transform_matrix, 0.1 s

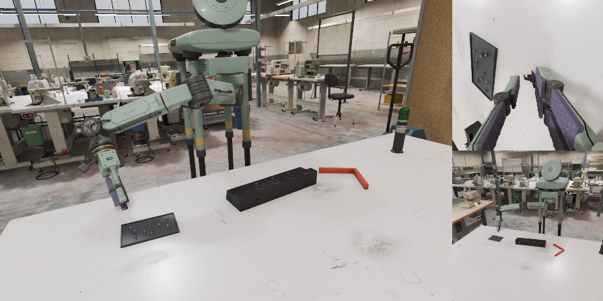R 590 -551 36, 59 16 -79, -76 -20 -61, 22. Base. Camera 1373 -503 429, -87 35 -34, 39 92 -6
matrix: 0.256 -0.763 0.593 0.590 -0.967 -0.203 0.156 -0.551 0.001 -0.613 -0.790 0.036; gripper: 0.022
base: 0.000 0.000 0.000

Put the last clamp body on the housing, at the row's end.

matrix: 0.257 -0.764 0.592 0.583 -0.967 -0.203 0.157 -0.552 0.001 -0.613 -0.790 0.046; gripper: 0.024
